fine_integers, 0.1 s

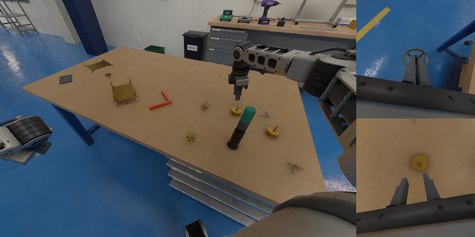R 534 -483 115, -3 -19 -98, -90 43 -5, 32. L 516 368 100, 39 60 -70, 89 -44 12, 4. Base. Head -20 45. Camera 117 -27 499, 67 -24 -71, -34 -94 0
53386,-48322,11464,16000,-25378,2208,3205,51646,36828,9971,-22060,-14421,-10213,447,0,0,0,-3420,7867

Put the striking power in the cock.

52803,-48782,10649,14489,-26746,1748,2806,51639,36828,9986,-22055,-14421,-10217,0,19,0,0,-3404,7867
